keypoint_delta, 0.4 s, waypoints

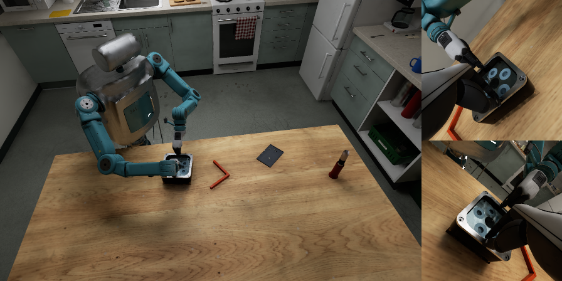R -213 1047 706, 1 100 -2, 6 2 100, 0, tips 15 40 125, 16 54 126, 7 45 63. L -206 1048 849, 0 100 -2, 6 2 100, 0, tips 15 -39 124, 16 -53 126, 6 -45 63. Base. Camera 1902, -2 75 67, 100 3 0

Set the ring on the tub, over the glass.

R499499503501501499501501499t501510497i502489497m500500500 L500500505500500496500499496t501492497i502509497m500500500 B500500500
